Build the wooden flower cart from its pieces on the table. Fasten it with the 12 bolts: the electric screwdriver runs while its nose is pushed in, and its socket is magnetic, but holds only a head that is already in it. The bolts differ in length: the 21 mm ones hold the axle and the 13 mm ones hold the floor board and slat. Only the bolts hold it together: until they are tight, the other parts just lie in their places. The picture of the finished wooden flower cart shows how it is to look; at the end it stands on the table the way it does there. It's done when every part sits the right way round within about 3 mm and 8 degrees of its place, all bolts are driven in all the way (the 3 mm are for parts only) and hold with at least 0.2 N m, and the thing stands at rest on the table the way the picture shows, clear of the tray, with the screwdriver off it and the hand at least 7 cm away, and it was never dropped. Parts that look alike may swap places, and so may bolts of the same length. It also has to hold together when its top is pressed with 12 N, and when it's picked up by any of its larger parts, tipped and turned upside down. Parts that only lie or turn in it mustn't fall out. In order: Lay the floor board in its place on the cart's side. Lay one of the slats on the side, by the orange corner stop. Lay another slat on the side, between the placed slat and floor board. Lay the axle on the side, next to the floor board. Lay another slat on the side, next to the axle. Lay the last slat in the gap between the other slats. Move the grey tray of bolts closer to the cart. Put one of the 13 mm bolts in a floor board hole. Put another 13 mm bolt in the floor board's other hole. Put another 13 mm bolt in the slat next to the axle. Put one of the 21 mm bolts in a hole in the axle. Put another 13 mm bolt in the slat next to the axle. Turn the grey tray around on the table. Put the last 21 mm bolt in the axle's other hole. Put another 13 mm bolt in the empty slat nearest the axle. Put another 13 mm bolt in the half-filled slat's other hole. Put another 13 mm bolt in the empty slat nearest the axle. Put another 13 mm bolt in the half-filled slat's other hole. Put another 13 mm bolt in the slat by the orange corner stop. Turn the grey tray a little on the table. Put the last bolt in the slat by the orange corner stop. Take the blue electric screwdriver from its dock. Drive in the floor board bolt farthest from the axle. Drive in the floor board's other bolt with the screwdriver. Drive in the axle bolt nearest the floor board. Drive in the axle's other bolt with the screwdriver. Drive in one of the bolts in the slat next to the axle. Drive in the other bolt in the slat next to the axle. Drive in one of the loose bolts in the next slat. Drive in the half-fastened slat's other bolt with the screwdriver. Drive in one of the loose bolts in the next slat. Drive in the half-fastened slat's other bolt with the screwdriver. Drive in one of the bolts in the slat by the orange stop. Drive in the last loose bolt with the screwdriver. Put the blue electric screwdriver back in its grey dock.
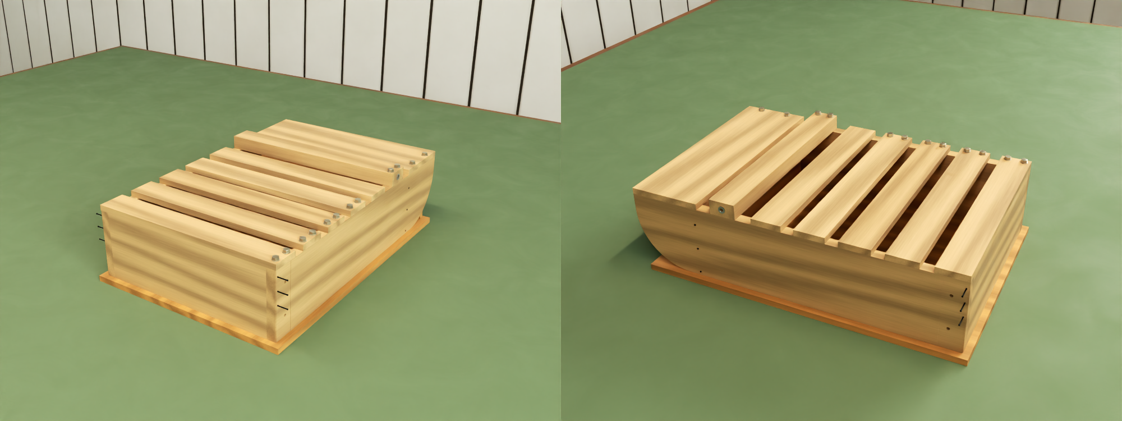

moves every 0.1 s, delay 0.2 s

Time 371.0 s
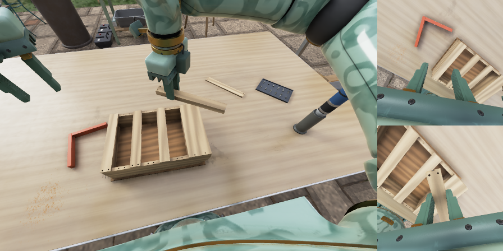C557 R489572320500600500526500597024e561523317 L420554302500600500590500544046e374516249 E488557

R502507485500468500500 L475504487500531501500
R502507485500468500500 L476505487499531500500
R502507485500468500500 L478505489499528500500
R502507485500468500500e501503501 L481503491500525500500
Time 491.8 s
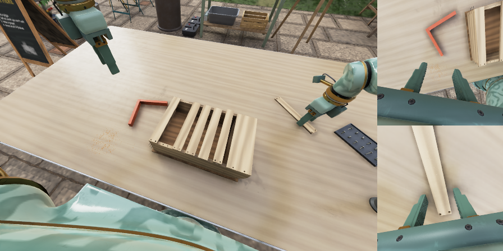C557 R616618328500600500592500540050e617540259 L447561335500600500567500425050e385516297 E518557

R500500500
R499500500500500500460
R499500499500500500460
R500499499500500500460
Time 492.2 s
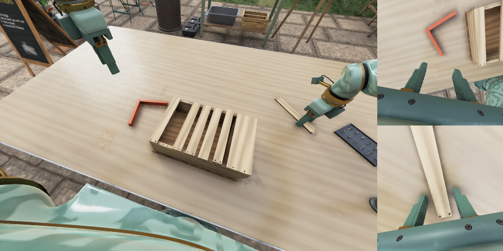C557 R616619328500600500592500540046e617541259 L446561335500600500567500425050e385516297 E518557

R500499500500500500490
R500499500500500500490
R500499500500500500490
R500499499
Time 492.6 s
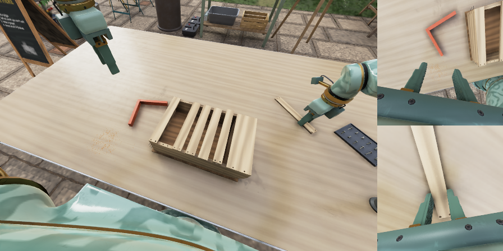C557 R616619328500600500592500540028e617541259 L446561335500600500567500425050e385516297 E518557

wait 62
R500496500 L502499499500501498500
R500492500 L504499499499502495500
R499487501 L508498498498505492500
R498482502500500501500 L513497498497507488500
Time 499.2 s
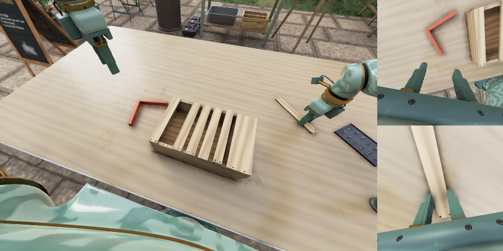C557 R616618328500600500592500540028e617540259 L447561335502600499566498425050e385517297 E518557

R495477510501499504500 L517495498497508484500
R490474518503497507500 L519495498496510482500
R481472526504495510500 L520494498497510481500
R474472530505494513500 L521494498498510480500
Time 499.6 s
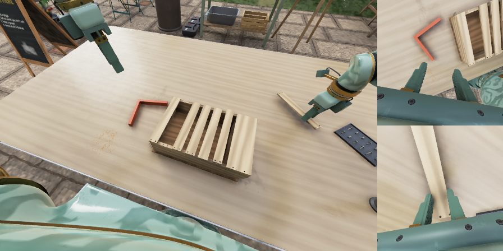C557 R614610331496600501591503541028e615537261 L453559334521598494556483419050e383521297 E518557

R467473531507493516500 L521494497498510479500
R463473529509492518500 L521494496499510479500
R460473526510492519500 L521492497500509479500
R457473523510492519500 L519491497500508479500
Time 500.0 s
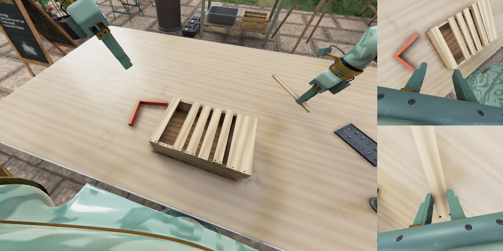C557 R602598344475597508585517550028e607537268 L462557333546587485535466413050e382525296 E518557

R454474519511491519500 L519492497500508478500
R451476514512492520500 L519493497501508478500
R449478507513493520500 L519492497502507478500
R447478500514493520500 L520492496503506478500
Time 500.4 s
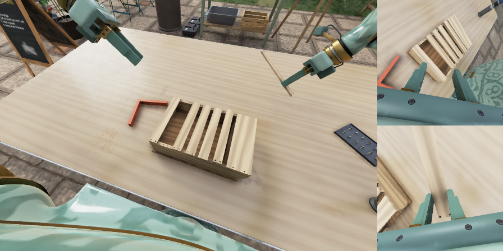C557 R583587353448584517570531564028e603539272 L471554332568570478512459410050e381530296 E518557

R446480495514493519500 L519492496503506478500
R447481491513494519500 L518492497503505478500e500507501
R449485485513495518500 L518492498503504478500
R450487479513496517500 L518491498503504478500
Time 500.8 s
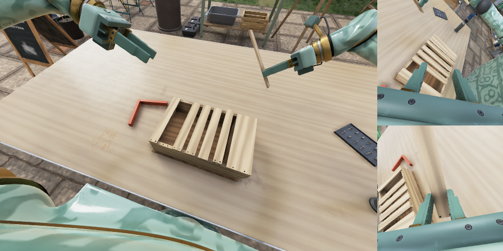C557 R560578354425562525554534577028e609547267 L479551331585546473491462408050e380534296 E518557

R452488475512497516500e511526483 L517491498504503478500
R454489474512497515500 L516492499504502479500
R454490471512497514500 L516493498503501481500
R454492469511498514500 L518494496503501485500
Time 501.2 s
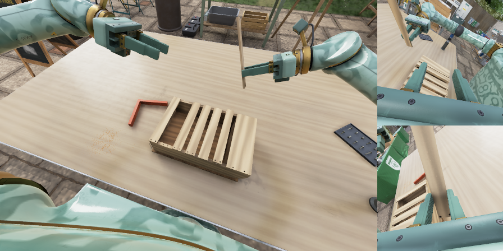C557 R539573345412537529541530586028e613558260 L487547331594519470475473407050e382538299 E518557

R457493467510499513500 L520496494502500490500
R460495466510499512500 L520498492501500494500
R465497467509499510500 L518499493500500497500
R470498470507499509500 L516499495
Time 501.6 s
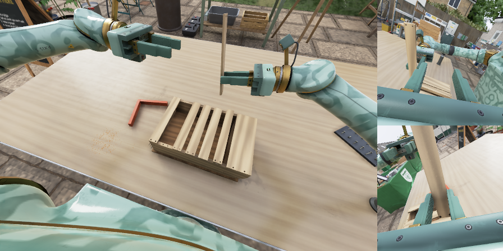C557 R520569332406515531534523591028e612570255 L495545329595502469470482406050e386542302 E518557

R478499478505499506500 L512498496
R485499486503499504500 L508499497e504496504
R492499493 L504499498
hold
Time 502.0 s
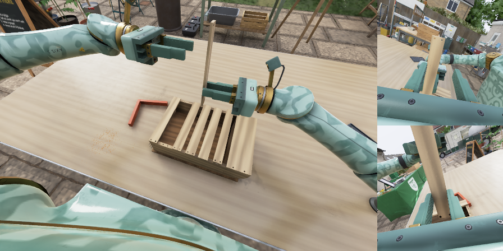C557 R509569322405502531531517593028e609578252 L501545327595500469470482406050e388542305 E518557

R500500499
L500500500
hold
hold
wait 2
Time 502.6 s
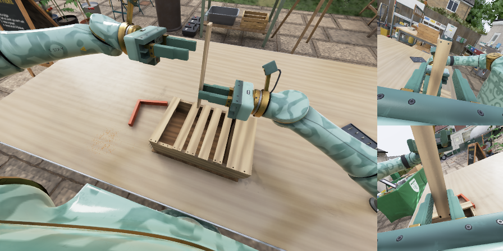C557 R508569321405500531530517594028e609579251 L502545327595500469470482406050e388542305 E518557

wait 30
L501499499
L504499498
L508498497
L512498496500500499500
L513499496
L512499496
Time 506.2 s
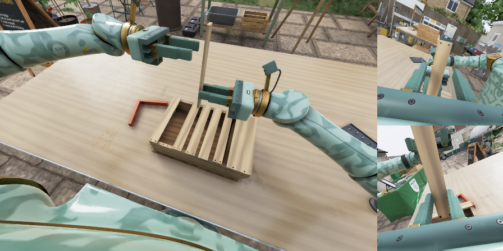C557 R508569321405500531530517594028e609578251 L505545326595499469470482406050e390542307 E518557

R500499499501500500500 L510499496
L506499498
L503499499
hold
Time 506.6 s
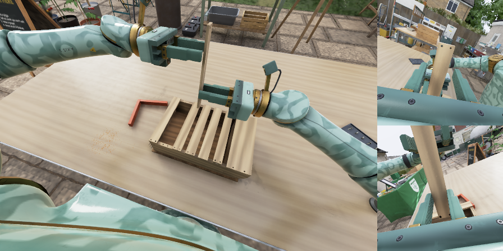C557 R508569321405500531530517594028e609579251 L510545325595499469469482406050e393542309 E518557

hold
L500499499500499500460
L500499499500500500460
L500500499500500500470
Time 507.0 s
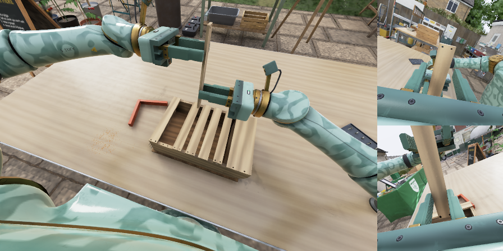C557 R508569321405500531530517594028e609579251 L510544325595499470470482406030e393542309 E518557

hold
R499500500500500500500
R499499500
hold
